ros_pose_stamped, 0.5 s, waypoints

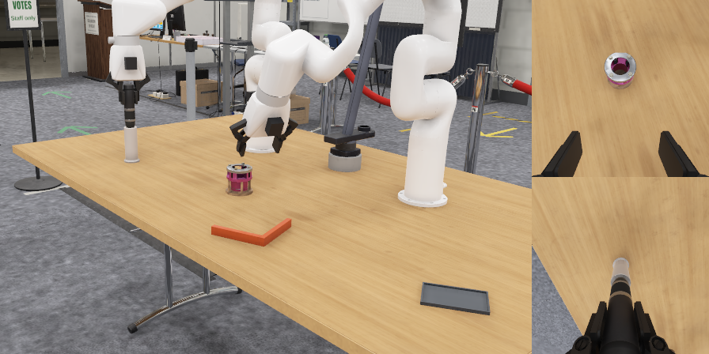R 483 -449 204, 2 4 -100, -96 27 -1, 31. L 440 116 154, -14 -45 -88, -96 29 0, 84. Camera 1348 1200 510, -62 -73 -29, -76 65 2
right_pose: {position: {x: 0.4829, y: -0.4490, z: 0.2040}, orientation: {x: -0.604, y: 0.796, z: 0.008, w: 0.020}}
right_gripper: {position: 0.0315}
left_pose: {position: {x: 0.4401, y: 0.1160, z: 0.1544}, orientation: {x: 0.581, y: -0.778, z: 0.142, w: 0.194}}
left_gripper: {position: 0.0844}

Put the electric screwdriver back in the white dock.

right_pose: {position: {x: 0.4827, y: -0.4498, z: 0.2039}, orientation: {x: -0.605, y: 0.796, z: 0.005, w: 0.016}}
right_gripper: {position: 0.0496}
left_pose: {position: {x: 0.4401, y: 0.1162, z: 0.1545}, orientation: {x: 0.581, y: -0.778, z: 0.142, w: 0.194}}
left_gripper: {position: 0.0838}
